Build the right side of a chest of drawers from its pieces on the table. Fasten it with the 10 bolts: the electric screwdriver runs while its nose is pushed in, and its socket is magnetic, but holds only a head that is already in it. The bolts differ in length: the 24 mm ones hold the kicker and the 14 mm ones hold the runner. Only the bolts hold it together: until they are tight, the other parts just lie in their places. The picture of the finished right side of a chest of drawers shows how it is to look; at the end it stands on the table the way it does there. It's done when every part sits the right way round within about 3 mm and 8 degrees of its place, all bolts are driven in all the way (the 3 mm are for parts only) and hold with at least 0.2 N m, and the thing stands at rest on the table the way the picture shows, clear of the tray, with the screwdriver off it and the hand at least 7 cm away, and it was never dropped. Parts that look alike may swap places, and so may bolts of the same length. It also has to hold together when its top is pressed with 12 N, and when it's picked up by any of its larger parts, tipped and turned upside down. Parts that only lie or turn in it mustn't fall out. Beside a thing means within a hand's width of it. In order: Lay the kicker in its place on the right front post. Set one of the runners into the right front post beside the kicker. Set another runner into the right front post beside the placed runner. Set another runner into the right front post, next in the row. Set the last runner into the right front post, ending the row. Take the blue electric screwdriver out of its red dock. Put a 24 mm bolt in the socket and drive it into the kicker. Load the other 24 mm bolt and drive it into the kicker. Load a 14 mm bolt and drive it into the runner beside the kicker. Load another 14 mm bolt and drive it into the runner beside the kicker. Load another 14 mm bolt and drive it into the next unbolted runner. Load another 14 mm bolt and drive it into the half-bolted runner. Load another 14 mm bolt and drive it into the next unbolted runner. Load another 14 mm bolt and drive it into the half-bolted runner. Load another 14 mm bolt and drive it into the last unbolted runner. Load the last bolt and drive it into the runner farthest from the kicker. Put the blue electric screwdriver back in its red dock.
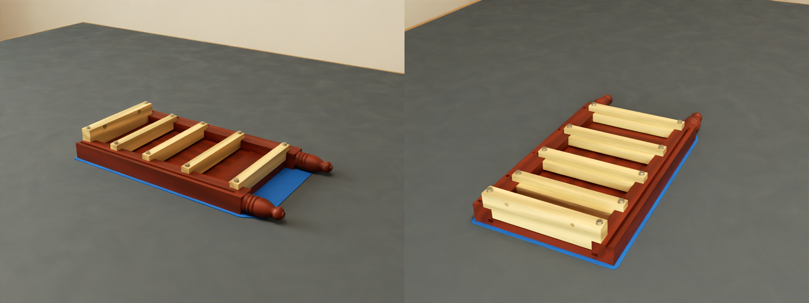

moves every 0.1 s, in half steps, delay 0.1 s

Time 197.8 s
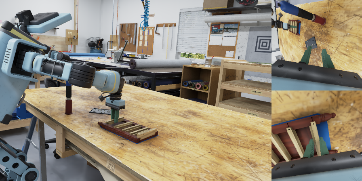C511 R478607554500600501427500568018e448535485 L396570641548571448452570552033e299539700

R498510499
R500510497
R500508497
R498508499
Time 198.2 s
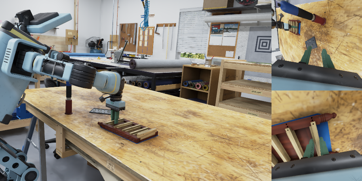C511 R478609554500600500427500568018e448536485 L396570641548571448452570552033e299539700

R498508499500498500500
R498508499500500500500 L500500500
R498508499499502502500
R498506499
R500502500
R500500500500500500500
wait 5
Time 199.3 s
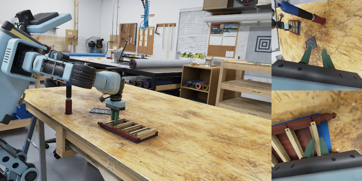C511 R478609554500600500427500569018e448536485 L396570641548571448452570552033e299539700

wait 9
R500500500500500500518
hold
hold
hold
hold
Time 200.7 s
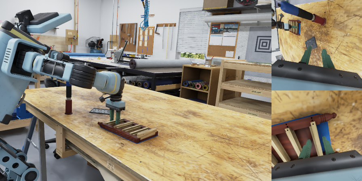C511 R478609554500600500427500569036e448536485 L396570641548571448452570552033e299539700

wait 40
R500490500 L500490500e501518496
R502472501e493500496 L500472500501502498500e503530487
R502456501501500498500 L499456502e504524480
R501456498e489486498 L502452501e506510476
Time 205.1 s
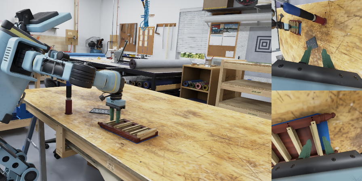C511 R478604554500600500427500569036e447534485 L396565641548571449453570553033e300543697

R502458501 L500460500e506508476
R497476497499500502500e490498502 L501474498e506514476
R498492499499500502500 L500494500e506526478
R497506497e496518502 L500504500499498502500
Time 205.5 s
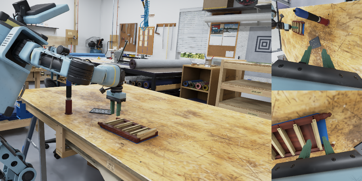C511 R478597554500600500427499568036e445533485 L396557642548571449453570553033e301546692

hold
hold
hold
hold
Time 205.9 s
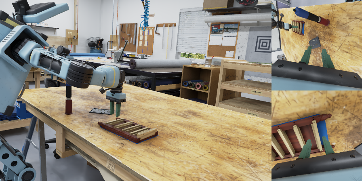C511 R478597554499600500427500569036e445534485 L396558641548571448452570552033e301547692

hold
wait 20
R500500500500500500524
R492492503500510500500
R481482510500522500500
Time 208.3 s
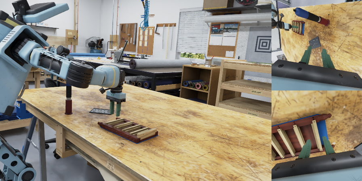C511 R478597554499600500428500569053e445534485 L396558641548571449452570552033e301547692

R464466516498542499500
R449452525498562499500
R441442531500574500500
R438438534502578501500
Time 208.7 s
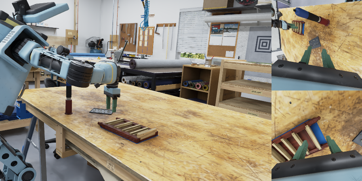C511 R469589558500600500458501591060e445533485 L396558641548571448452570552033e301547692

R437438535499578502500
R437438535499578502500
R437440535500578500500
R436440534500580500500
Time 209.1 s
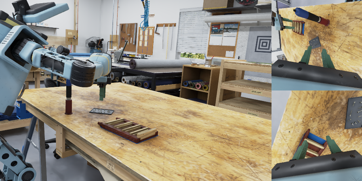C511 R455575566500600499517501599060e448534492 L396558641548571448452570552033e301547692

R433438534499580502500e517492550
R434436535502580501500e522468551
R434438535500580500500e523444550
R434440535499580502500e522430551
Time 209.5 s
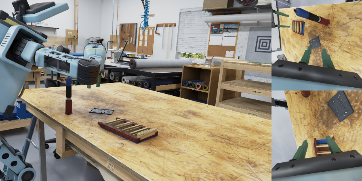C511 R440561574500600500570500571060e453528503 L396558641548571448452570552033e301547692

R436444537502572501500e516424551
R434456535502562501500e510430552
R436470534500544500500e506448556
R436488534499524502500
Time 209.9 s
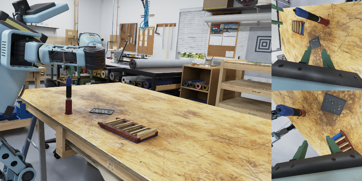C511 R426549582500600500596500528060e456513515 L396558641548571448452570552033e302547692

R434500535
R436504534502502501500
R437504532
R440504529
